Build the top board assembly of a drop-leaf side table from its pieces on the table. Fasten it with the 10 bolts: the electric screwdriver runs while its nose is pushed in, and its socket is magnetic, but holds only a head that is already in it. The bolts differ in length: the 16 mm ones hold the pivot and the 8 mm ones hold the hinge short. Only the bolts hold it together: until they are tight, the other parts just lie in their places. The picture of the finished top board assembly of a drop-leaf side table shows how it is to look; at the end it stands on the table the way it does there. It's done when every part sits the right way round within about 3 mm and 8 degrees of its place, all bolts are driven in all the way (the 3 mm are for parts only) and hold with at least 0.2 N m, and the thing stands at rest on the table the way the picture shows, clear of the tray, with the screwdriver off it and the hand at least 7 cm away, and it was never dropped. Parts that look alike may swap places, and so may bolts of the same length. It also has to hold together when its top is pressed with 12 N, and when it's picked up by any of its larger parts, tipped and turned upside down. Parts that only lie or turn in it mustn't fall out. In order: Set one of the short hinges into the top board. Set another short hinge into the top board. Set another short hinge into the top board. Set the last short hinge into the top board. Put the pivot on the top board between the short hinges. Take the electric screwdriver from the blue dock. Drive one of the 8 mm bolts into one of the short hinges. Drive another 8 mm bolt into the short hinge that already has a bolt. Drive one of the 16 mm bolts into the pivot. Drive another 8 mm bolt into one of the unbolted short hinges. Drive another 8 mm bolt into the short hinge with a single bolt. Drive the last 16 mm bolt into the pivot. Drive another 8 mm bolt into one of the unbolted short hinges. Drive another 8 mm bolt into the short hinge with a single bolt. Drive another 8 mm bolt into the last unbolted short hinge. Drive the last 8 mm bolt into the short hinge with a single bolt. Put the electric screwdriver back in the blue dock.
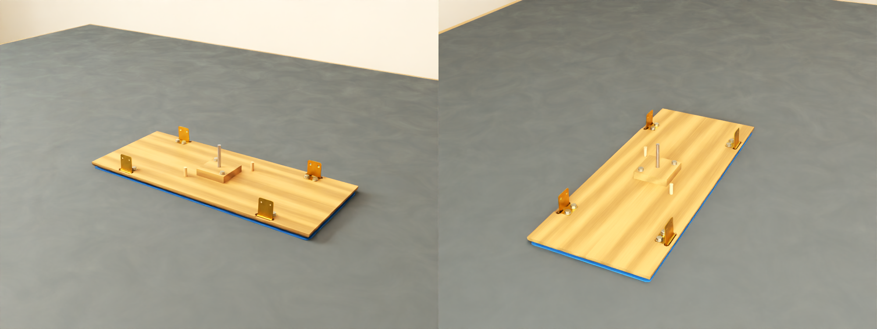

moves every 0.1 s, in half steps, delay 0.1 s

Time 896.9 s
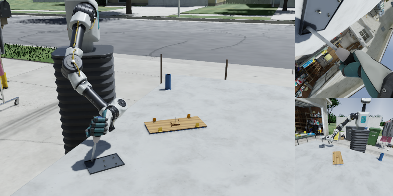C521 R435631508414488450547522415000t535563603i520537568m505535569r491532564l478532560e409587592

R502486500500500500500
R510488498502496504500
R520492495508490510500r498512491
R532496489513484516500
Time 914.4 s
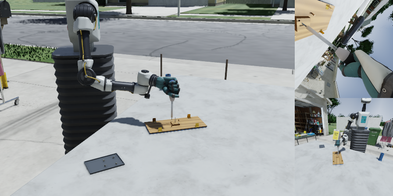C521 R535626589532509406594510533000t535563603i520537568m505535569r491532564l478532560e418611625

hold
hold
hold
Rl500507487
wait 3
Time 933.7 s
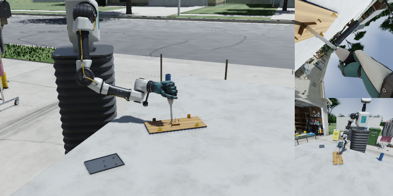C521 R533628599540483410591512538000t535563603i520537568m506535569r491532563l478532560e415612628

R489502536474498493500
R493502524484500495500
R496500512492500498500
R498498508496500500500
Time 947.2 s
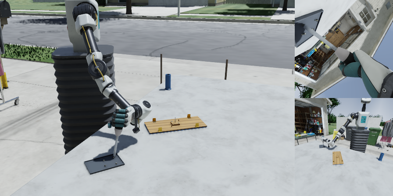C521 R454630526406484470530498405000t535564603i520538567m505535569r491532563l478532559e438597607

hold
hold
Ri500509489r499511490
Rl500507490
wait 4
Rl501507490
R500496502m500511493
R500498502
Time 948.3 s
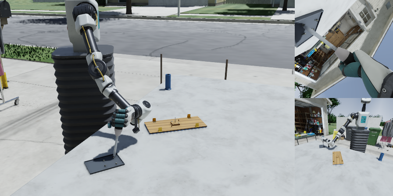C521 R454630525406484470530498405000t535564603i520538567m505535569r491532563l477532559e438597607

Ri501509490
R498498504
Rl502507490
hold
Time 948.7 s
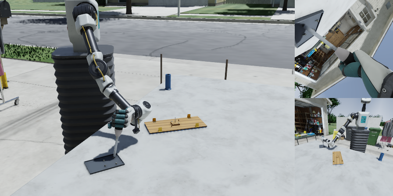C521 R454630526406484470530498405000t535564603i520538567m506535569r491532563l477532559e439597607

R500496502
hold
R500496502
hold
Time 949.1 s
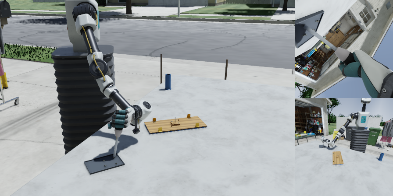C521 R454631525406484470530498405000t535564603i520538567m506535569r491532563l478532559e439597607

hold
hold
R498496504
Rm500510493
Rl501507490
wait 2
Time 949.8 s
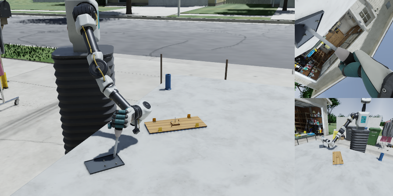C521 R454631526406485470530497405000t535564603i520538567m506535569r491532563l478532559e439597607

Rr498511490
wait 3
R498496502
R496496498500498498500
R492494494500494498500
R488494492500492500500
R484494489498490500500i501508490r499511490
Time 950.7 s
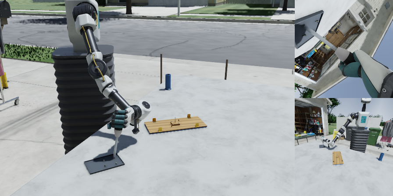C521 R454631524407485468533497406000t535564603i520538567m506535569r490532563l478532559e435598606

R483494485498486500500
R481494483500482500500
R477494479500480500500m499510493
R475494477500478500500
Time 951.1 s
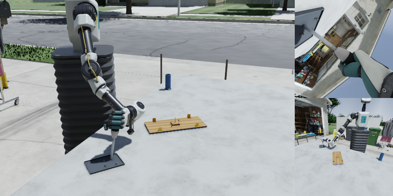C521 R450631520411485458543497410000t535564603i520538567m506535569r491532563l478532559e424597603

R475494473500478500500
R475496473500476500500
R475496473500476500500
R475496475500476498500
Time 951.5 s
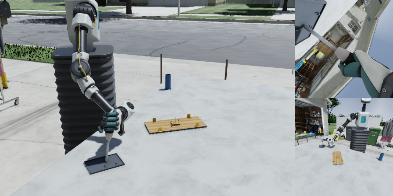C521 R445631514419484443558497418000t535564603i520538567m505535569r491532563l478532559e412594598

R475496473500474498500
R475496473500472500500
R475494473500472500500m500510493
R475494473500472500500
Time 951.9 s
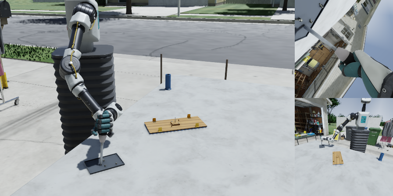C521 R440631507431485429572497431000t535564603i520538567m505535569r491532563l478533559e401587593

R477496473500472500500
R479496475500474500500
R483494477500478500500
R485494481500482500500
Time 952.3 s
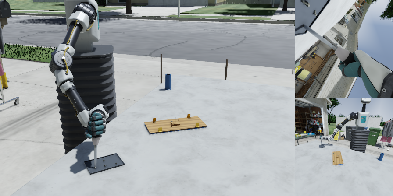C521 R436631501446485417584496446000t535564603i520538567m505535569r491532563l478533559e395581590

R489494486500486500500
R492496492500488500500
R494494494500490500500
R496494496
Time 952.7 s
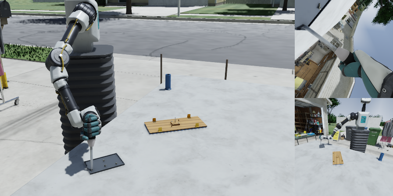C521 R433631497454484412589496454000t535564603i520538567m505535569r491532563l478533559e393578588

R498494498502498500500
hold
hold
hold
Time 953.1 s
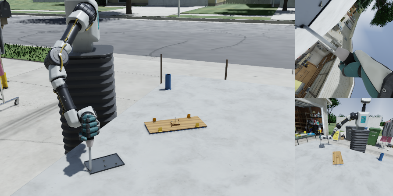C521 R433631496456485412590497456000t535564603i520538567m505535569r491532563l478533559e393578588

hold
hold
hold
hold
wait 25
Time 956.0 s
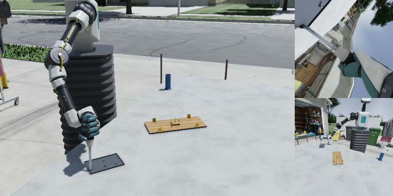C521 R433631496456485412590497456000t535564603i520538567m505535569r491532563l478533559e393578588

hold
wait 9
R500484502502500498500m500510492
R498474498504502494500
R494478492507508484500
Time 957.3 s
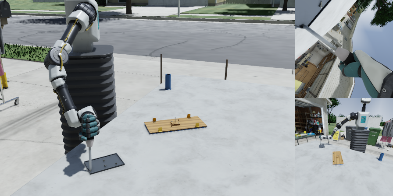C521 R433629496456486411590496456000t535564603i520538567m506535569r491532563l478533559e392575586

R488492490511514476500
R486500488513518470500
R486502490513518468500m500510493
R486504492513518468500
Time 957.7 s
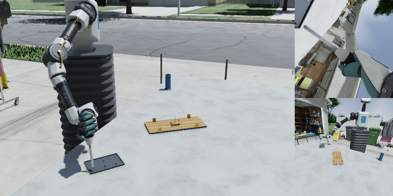C521 R430629493446500416583485446000t535564603i520538567m506535568r491532563l478533559e393573585

R486504492513518468500
R488504494511520468500
R490506494511520468500
R490508496511520468500
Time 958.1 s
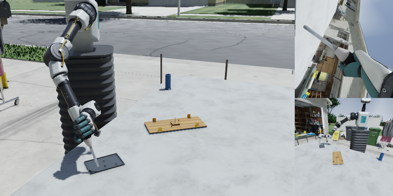C521 R426632491437520425570472434000t535564603i520538567m506535569r491532563l478533559e395572584

R490508498511520468500
R490508502511520468500
R492510504511520468500
R492510504511522468500l502507490
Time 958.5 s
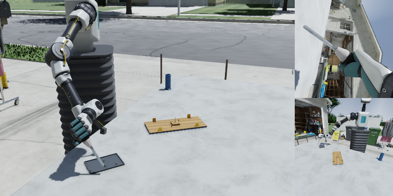C521 R424636491434540437552464423000t535564603i520538567m506535569r491532563l478533559e397571583

R494510506511522468500
R496510508509522468500
R496510508509522468500
R498512510509524470500
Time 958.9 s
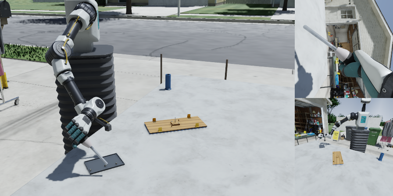C521 R422641492436559451530460413000t535564603i520538567m506535569r491532563l478533559e399569581

R498512510509524470500m499510493
R500514512509524470500r499510489
R499512514509524470500
R501512518509526470500l501507491
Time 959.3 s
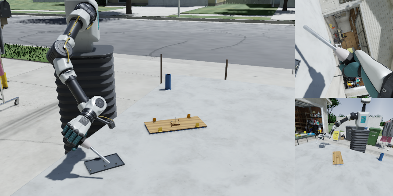C521 R422646494443575465506462408000t535564603i520538567m505535569r491532563l478533559e401568580

R501512518507526472500
R503514520507526472500
R505512520507526474500i500509490
R507512522509528474500
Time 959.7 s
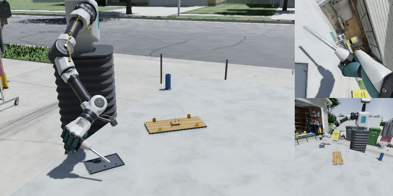C521 R422650498454587480481468407000t535564603i520538567m505535569r491532563l478533559e402567579

R507512524509528474500
R507512526509528474500
R509512526507528474500
R511512528507530476500
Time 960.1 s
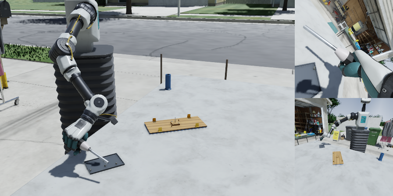C521 R424655503468595493458479412000t535564603i520538567m505535569r491532563l478533559e404565578

R513512530509530476500m500510493
R515510531509530478500
R515510533509530478500
R515508533509532478500
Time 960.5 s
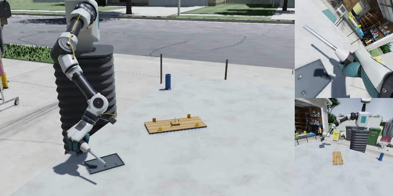C521 R427659509484599504437493423000t535564603i520538567m505535569r491532563l478533559e406565578

R517506533509532480500r499511490
R521504535509532480500i501509490
R523504537511532482500
R523504539511532482500
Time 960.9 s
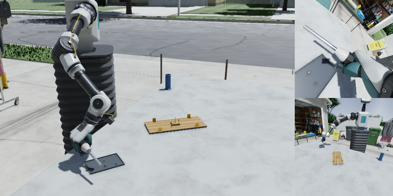C521 R432662516501599512421508439000t535564603i520538567m505535569r491532563l478533559e408563577

R522506543511532482500
R522502543511532484500
R524498543510534486500
R524496543512534486500
